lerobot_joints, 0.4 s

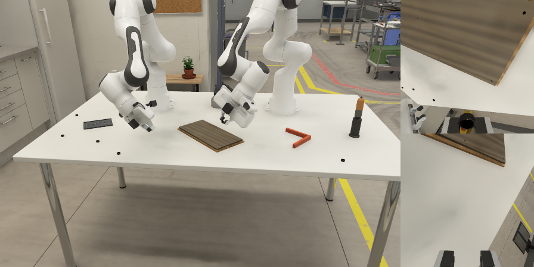R joints -14 24 17 127 53 43 -4, 588 -252 865, -1 64 -77, 62 61 50, 27. L joints 26 18 3 131 65 31 -63, 528 68 890, 1 -55 -84, 57 69 -45, 15. Camera 1842 160 1439, -90 -14 -42, -14 99 -3
{"right_j1.pos": -13.7, "right_j2.pos": 24.0, "right_j3.pos": 17.1, "right_j4.pos": 126.7, "right_j5.pos": 53.2, "right_j6.pos": 43.0, "right_j7.pos": -4.1, "right_grip.pos": 34, "left_j1.pos": 26.2, "left_j2.pos": 17.5, "left_j3.pos": 2.8, "left_j4.pos": 130.9, "left_j5.pos": 65.5, "left_j6.pos": 30.7, "left_j7.pos": -63.4, "left_grip.pos": 19}

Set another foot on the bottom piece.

{"right_j1.pos": -6.5, "right_j2.pos": 26.5, "right_j3.pos": 8.2, "right_j4.pos": 124.1, "right_j5.pos": 35.0, "right_j6.pos": 34.4, "right_j7.pos": 6.7, "right_grip.pos": 34, "left_j1.pos": 36.0, "left_j2.pos": 16.4, "left_j3.pos": -4.9, "left_j4.pos": 137.6, "left_j5.pos": 40.1, "left_j6.pos": 22.5, "left_j7.pos": -37.4, "left_grip.pos": 12}
